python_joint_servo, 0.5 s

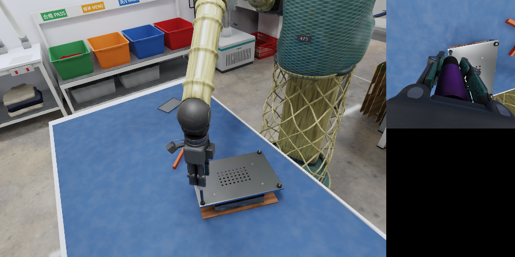R joints 114 -4 19 63 -21 -53 -88, 936 -31 238, 1 -2 -100, -93 -38 0, 35. Torso joints 761. Base. Camera 1325 318 831, -59 -53 -61, -61 78 -9
arm.servo_j([1.990, -0.064, 0.330, 1.105, -0.367, -0.929, -1.536])
arm.gripper.move(0.035)
torso.move(0.761)
base.move(0.000, 0.000, 0.000)

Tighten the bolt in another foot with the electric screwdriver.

arm.servo_j([1.984, -0.064, 0.329, 1.102, -0.368, -0.928, -1.538])
arm.gripper.move(0.025)
